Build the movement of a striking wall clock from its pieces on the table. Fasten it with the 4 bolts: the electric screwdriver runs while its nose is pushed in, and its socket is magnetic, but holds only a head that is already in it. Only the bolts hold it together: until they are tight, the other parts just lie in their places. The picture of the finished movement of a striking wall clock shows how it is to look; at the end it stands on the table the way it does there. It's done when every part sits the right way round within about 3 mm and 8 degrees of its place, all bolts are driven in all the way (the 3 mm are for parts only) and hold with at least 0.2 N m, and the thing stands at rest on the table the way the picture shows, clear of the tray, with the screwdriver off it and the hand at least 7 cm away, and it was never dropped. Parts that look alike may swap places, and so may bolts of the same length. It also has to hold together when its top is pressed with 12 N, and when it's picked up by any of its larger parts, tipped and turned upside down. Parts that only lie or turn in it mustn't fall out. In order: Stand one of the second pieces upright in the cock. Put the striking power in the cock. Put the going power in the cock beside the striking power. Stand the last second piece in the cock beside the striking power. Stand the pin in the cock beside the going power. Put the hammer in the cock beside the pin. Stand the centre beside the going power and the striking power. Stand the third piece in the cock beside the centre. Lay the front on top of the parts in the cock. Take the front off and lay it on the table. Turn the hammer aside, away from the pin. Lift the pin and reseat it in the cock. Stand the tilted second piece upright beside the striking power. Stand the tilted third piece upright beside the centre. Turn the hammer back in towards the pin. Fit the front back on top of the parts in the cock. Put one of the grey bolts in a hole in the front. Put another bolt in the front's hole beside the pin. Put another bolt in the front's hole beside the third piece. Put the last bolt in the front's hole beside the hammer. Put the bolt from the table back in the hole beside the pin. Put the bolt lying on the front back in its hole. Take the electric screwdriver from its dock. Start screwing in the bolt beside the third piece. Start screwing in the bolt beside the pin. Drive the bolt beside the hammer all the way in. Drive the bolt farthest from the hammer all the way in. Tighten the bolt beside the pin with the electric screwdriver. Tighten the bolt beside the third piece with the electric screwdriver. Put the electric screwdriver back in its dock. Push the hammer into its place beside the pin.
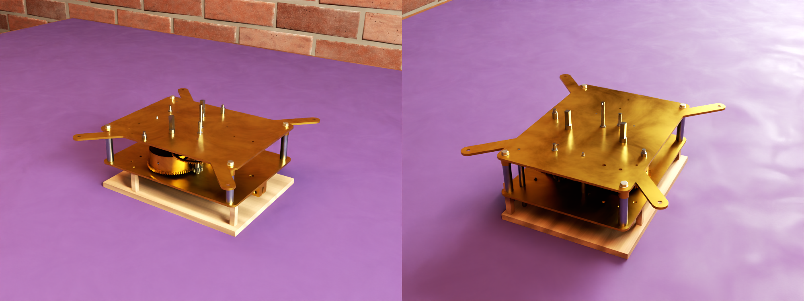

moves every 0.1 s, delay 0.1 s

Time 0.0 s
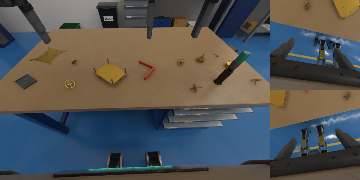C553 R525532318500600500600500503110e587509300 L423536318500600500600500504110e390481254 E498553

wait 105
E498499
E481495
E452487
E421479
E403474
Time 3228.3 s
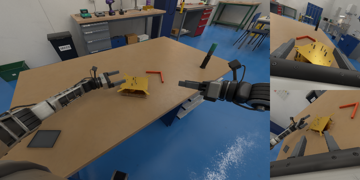C545 R550569329432534565573540555050e623513243 L479595376589500545544488411098e407575286 E514545

L484500494487499493500
L485501493487499493490
L486503491486499493500
L488504489486499492490
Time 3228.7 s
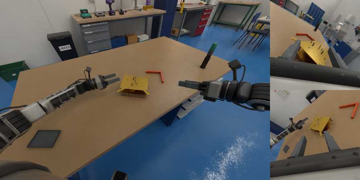C545 R550569329432534565573540555050e623513243 L472596374589500547544467416078e402574283 E514545

L490505486486499492500
L492506484486499492490
L495508484486499493500
L499510485487499493500
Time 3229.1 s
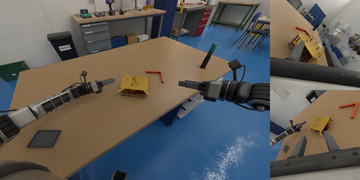C545 R550569329432534565573540555050e623513243 L467598368588499548540444427058e397572277 E514545

L502510485488499493500
L503509487488499494500
L504508490489500494500
L507507492490500494500
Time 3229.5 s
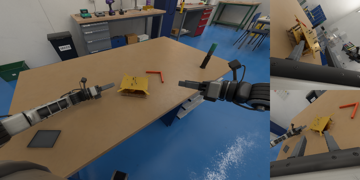C545 R550569329432534565573540555050e623513243 L468602361587500550534428440058e394572273 E514545

L509506495492499496500
L509505499494499497500
L509504502
L509502505
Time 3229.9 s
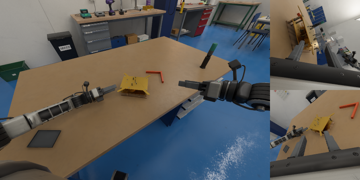C545 R550569329432534565573540555050e623513243 L471604359586500551529418450058e395574273 E514545

L508500506
L507500506
L505499507
L504499505
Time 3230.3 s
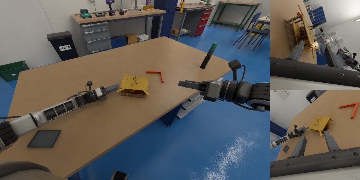C545 R550569329432534565573540555050e623513243 L475605361586500551529418450058e398575275 E514545

L502500502
hold
L500500500
hold
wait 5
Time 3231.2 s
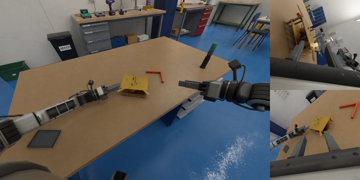C545 R550569329432534565573540555050e623513243 L476605363586500551529418450058e399576276 E514545

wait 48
L501500502500501500500
L503501503
L505501504
L507500505
L508500506
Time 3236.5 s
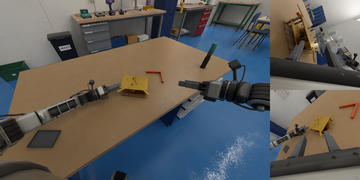C545 R550569329432534565573540555050e623513243 L477605364587500550529418450058e400576277 E514545

L508501505
L507500505
L507500505
L507500504
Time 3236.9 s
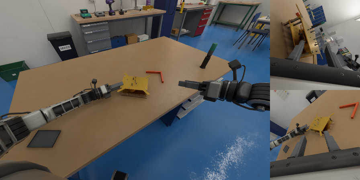C545 R550569329432534565573540555050e623513243 L480605366587500550529418450058e403577280 E514545

L506500503
L504500503
L503500502
hold
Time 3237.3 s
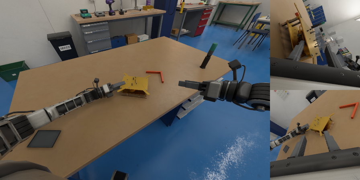C545 R550569329432534565573540555050e623513243 L483605368587500550529418450058e405577281 E514545

L501500500
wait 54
L501500501
L502500501
L502500501
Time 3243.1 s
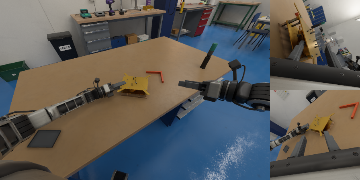C545 R550569329432534565573540555050e623513243 L483605368587500550529418450058e405577282 E514545

L502500501
hold
L501500500
hold
L501500500
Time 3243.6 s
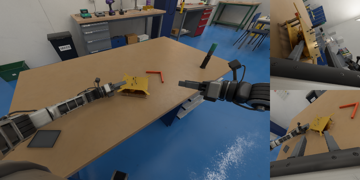C545 R550569329432534565573540555050e623513243 L484605368587500550529418450058e405578282 E514545

hold
L502500499
hold
hold
L502500499
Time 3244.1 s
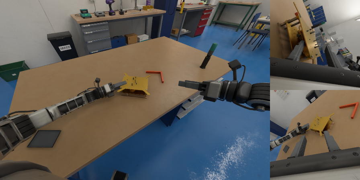C545 R550569329432534565573540555050e623513243 L484605368587500550529418450058e405578282 E514545

hold
hold
hold
hold
hold
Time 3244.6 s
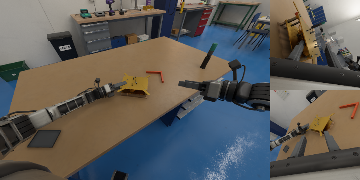C545 R550569329432534565573540555050e623513243 L484605368586500550529418450058e405578282 E514545

hold
hold
hold
hold
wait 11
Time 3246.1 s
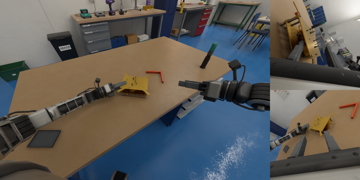C545 R550569329432534565573540555050e623513243 L485605368587500550529418450058e405578282 E514545

hold
hold
hold
hold
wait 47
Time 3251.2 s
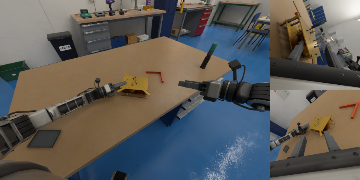C545 R550569329432534565573540555050e623513243 L485605368587500550529418450058e405578282 E514545

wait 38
L502500500
hold
L502501499
hold
hold
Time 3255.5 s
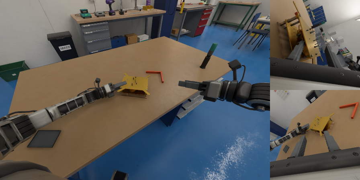C545 R550569329432534565573540555050e623513243 L485605368586500550529418450058e405578281 E514545

hold
hold
hold
hold
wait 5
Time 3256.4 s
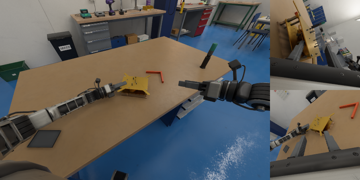C545 R550569329432534565573540555050e623513243 L485605368587500550529418450058e405578281 E514545

hold
hold
hold
hold
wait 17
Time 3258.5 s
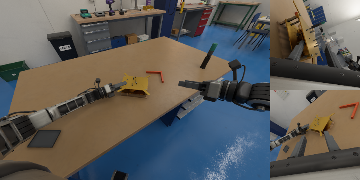C545 R550569329432534565573540555050e623513243 L485605368587500550529418450058e405578281 E514545

hold
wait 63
L500500500
L498500500
L497500500
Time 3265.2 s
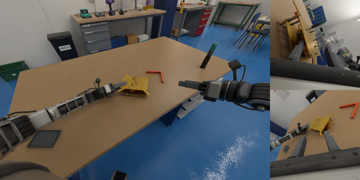C545 R550569329432534565573540555050e623513243 L485605367587500550529418450058e405578281 E514545

L495500499
L495499498
L493500497
L491500496
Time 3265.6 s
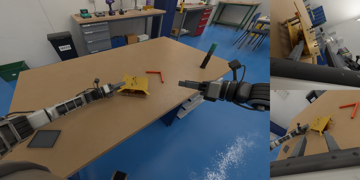C545 R550569329432534565573540555050e623513243 L483605367587500550529418450058e404577281 E514545

L491500495
L492500496
L494500500499500499500
L497500506497500498500
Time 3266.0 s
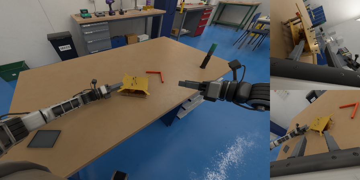C545 R550569329432534565573540555050e623513243 L479605365587500550529418450058e402576279 E514545

L499500512496501498500
L500501516495501497500
L501501518494502497500
L502501518493502497500
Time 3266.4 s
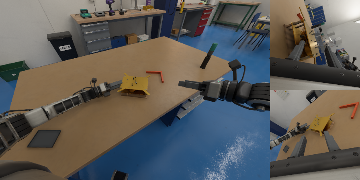C545 R550569329432534565573540555050e623513243 L478605370587500549525415455058e404576282 E514545

L502500519493502496500
L502500519493502496500
L502500517494501497500
L503501514496500498500
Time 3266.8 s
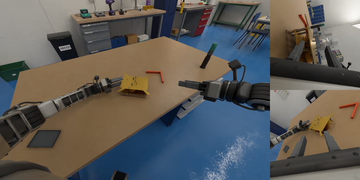C545 R550569329432534565573540555050e623513243 L479605378589500546519409463058e411574290 E514545

L505501509498500499500
L507500506
L507500504
L507500504
